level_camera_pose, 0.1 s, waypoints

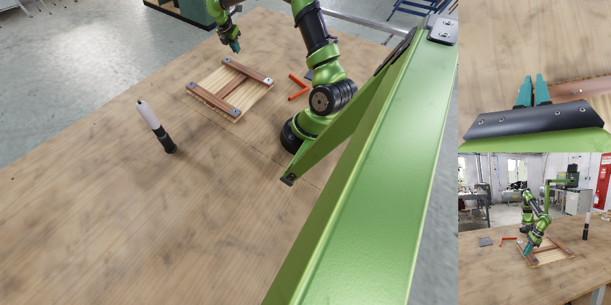R 36 443 832, 41 87 29, 75 -13 -65, 10. Camera 527, 0 88 47, 100 0 0
R509611458541587529575487435010

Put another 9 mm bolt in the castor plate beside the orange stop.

R522608460538588529588476459010
